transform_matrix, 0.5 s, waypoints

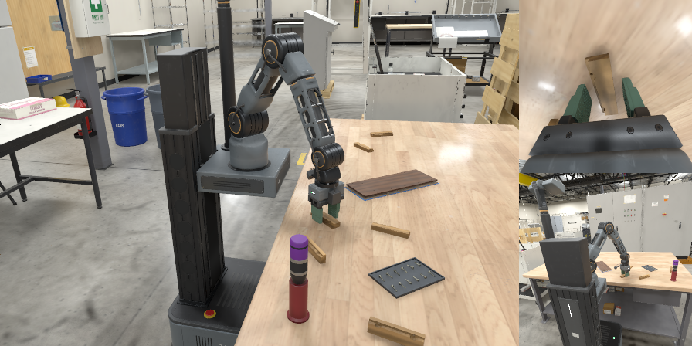R 362 -244 19, 0 0 -100, 71 70 0, 51. Base. Camera 449 -1355 616, -23 89 -38, 97 24 -3
matrix: -0.703 0.711 -0.002 0.362 0.711 0.703 0.005 -0.244 0.005 0.002 -1.000 0.019; gripper: 0.051
base: 0.000 0.000 0.000

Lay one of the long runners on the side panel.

matrix: -0.697 0.718 0.003 0.362 0.718 0.697 -0.003 -0.244 -0.004 0.000 -1.000 0.015; gripper: 0.011
